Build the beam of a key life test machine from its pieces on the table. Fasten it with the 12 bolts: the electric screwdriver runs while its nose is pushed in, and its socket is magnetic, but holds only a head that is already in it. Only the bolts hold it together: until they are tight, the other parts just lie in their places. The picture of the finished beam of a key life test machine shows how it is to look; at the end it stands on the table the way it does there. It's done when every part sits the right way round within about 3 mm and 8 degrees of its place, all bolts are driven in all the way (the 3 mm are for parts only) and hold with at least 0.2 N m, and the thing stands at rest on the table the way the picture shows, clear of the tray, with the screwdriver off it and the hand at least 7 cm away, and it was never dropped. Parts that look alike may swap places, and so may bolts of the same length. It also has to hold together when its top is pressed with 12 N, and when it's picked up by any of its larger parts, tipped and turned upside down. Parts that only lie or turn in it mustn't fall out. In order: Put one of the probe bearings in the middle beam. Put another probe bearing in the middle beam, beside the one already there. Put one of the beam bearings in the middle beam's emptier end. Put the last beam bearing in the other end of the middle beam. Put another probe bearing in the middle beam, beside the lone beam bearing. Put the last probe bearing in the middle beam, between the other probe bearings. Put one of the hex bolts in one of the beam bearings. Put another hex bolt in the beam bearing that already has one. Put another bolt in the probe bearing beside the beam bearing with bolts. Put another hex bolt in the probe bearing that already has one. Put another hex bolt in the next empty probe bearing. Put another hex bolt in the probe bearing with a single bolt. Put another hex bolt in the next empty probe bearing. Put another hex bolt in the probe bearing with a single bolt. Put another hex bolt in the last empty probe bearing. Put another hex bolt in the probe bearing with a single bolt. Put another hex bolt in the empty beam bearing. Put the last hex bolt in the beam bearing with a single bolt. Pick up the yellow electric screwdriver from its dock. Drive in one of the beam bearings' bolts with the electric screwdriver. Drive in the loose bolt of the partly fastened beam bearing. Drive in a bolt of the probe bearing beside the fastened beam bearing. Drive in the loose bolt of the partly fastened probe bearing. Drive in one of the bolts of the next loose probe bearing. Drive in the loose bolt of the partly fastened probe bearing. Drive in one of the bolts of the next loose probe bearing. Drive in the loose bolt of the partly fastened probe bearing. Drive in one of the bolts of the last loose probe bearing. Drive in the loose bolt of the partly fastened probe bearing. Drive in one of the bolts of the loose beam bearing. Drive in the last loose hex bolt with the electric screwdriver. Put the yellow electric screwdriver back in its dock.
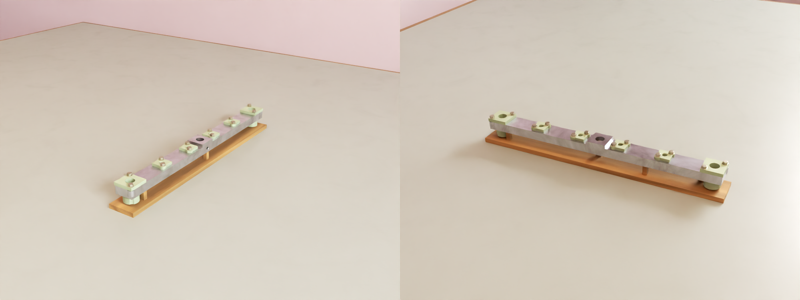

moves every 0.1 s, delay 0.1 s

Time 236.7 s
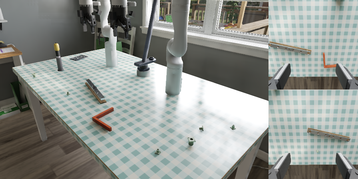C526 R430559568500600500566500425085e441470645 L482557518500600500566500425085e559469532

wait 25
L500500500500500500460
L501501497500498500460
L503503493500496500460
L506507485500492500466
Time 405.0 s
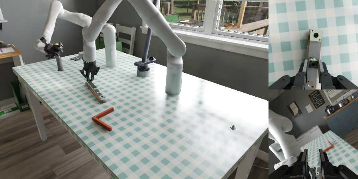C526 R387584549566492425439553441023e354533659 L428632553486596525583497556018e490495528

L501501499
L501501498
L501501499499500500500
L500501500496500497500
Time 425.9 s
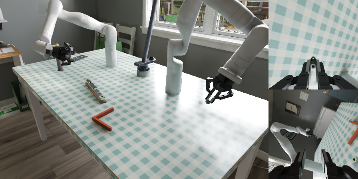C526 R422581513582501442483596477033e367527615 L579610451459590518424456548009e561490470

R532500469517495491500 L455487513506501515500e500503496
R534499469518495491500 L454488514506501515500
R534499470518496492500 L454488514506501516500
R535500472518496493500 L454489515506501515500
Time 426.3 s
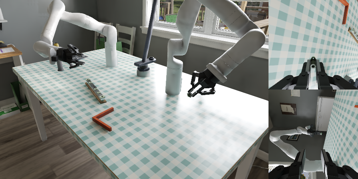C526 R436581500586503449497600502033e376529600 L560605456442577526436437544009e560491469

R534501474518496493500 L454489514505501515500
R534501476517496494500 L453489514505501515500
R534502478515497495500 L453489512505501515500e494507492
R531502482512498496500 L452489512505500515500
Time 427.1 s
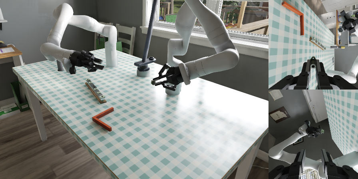C526 R460582484591508460509591539033e392533582 L520595467417542538471411534009e555496463

L453489513505500515500e487514486
L454489513505500515500
L454489513505500515500
L455489512505499514500
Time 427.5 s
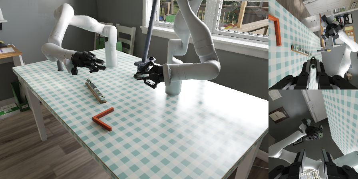C526 R461582483591508460509591540033e392533582 L500590472411520541491404527009e550502457

L456489512505499514500
R500500500 L460489511505499513500
L467490509504499511500e497517487
L475492506503499508500
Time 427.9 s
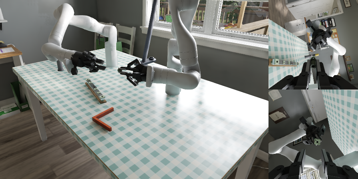C526 R461582483591508460509591540033e392533582 L482585477409499541510403520009e545509452

L484495503502499505500
L491497502501500503500
hold
hold
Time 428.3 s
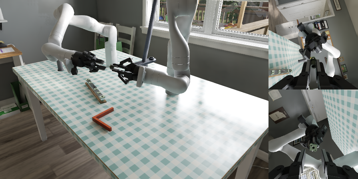C526 R461582483591508460509591540033e392533582 L475583479409492541517403518009e544512450

L500500499
hold
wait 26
R502500499
R505499498
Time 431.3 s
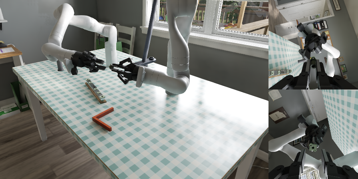C526 R461582483591508460509591540033e392533582 L475583479409492541516403518009e544512450

R509499498501501500500
R512500498502501500500
R512500497
R510500497501501501500
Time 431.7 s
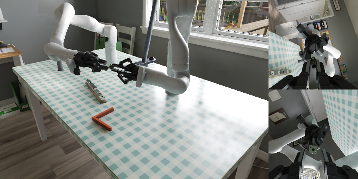C526 R466582482591509459510591541033e394532581 L475583479409492541517403518009e544512450

R507500497
R506500497
R505501498
R503501498
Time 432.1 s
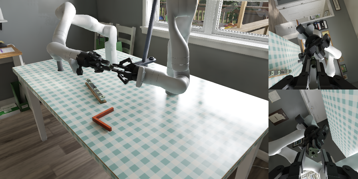C526 R468582481590510458509590542033e395531580 L475583479409492541516403518009e544512450

hold
hold
hold
R500500500500500500468
hold
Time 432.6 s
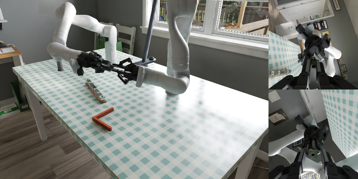C526 R469583481590510458509590542033e396531580 L475583479409492541516403518009e544512450

hold
hold
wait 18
L500500500500500500514
L500500500500500500513
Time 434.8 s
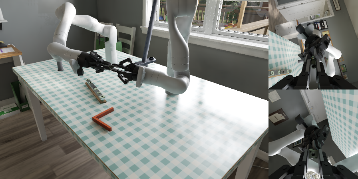C526 R469583481590510458509590542019e395531580 L475583479409492541516403518009e544512450

hold
hold
R498499501
R496499502 L502501499
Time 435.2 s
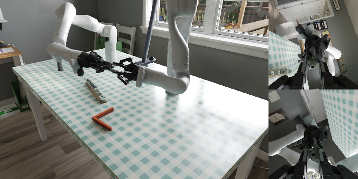C526 R469583481590510458509590542019e395531580 L475583479409492541516403518023e544512450

R491498504499500501500 L505501497
R487498507498500502500e498493506 L509501495
R482498510497500505500 L510500496
R480500514495500509500 L510501496
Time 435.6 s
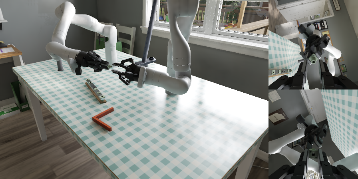C526 R465582483590511458507591540019e394528582 L478584477409492541516403518023e546512450

R478501518493499514500 L510502496
R477503521492498517500 L508502496e514502497
R478506524491498519500 L505500497
R479508526490497521500 Le513500499
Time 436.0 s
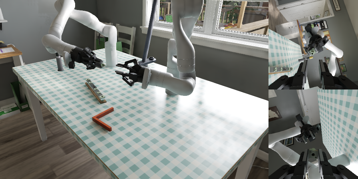C526 R455583491587525457487595530019e393517591 L482584476409492541516403518023e550513449

R482509527491496521500
R483510527491495521500
R484512527491494521500 L500500500
R485512527492493521500
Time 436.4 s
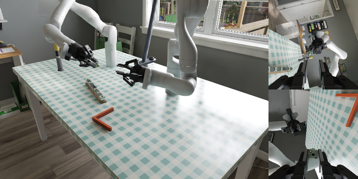C526 R448587502579544457458590514019e396504601 L482584475409492541517403518023e552513449

R487513527493493521500
R488514528493492521500
R489515528493491521500
R491516528494491521500
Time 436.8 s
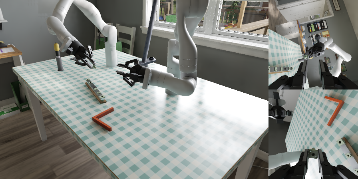C526 R442593514567561459432573498019e402495609 L482584475409492541517403518023e552513449

R491517528495490521500
R491518527496489520500
R491519526497489520500
R492520526497488520500
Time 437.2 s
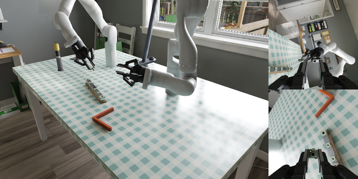C526 R438600526553576462415550482019e409488615 L482584475409492541516403518023e552513449

R493521526497488520500
R494523525499487520500
R495525522500487520500
R495526519500487519500
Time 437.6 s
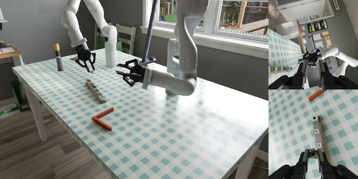C526 R435610536536588468410523463019e416484617 L482584475409492541516403518023e552513449

R496528516501487517500
R497529512501489515500
R498527509501491512500
R499523506501494509500
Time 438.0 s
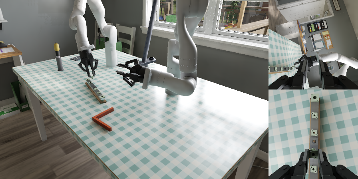C526 R433622543520594473415503448019e422484611 L482584475409492541516403518023e552512449

R500517502501496506500
R501512500
R500507499
hold
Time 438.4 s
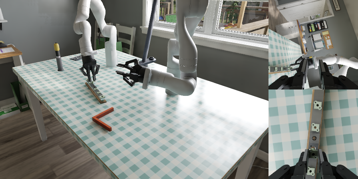C526 R433628543514596475418497443019e424486607 L482584475409492541516403518023e552512449

R500500500
hold
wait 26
R500501500
R500503500
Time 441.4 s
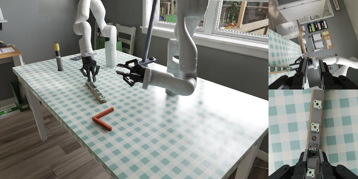C526 R433628543514596475417498444019e423486607 L482584475409492541516403518023e552512449

R501505500
R501505500
R500505500
R500504500
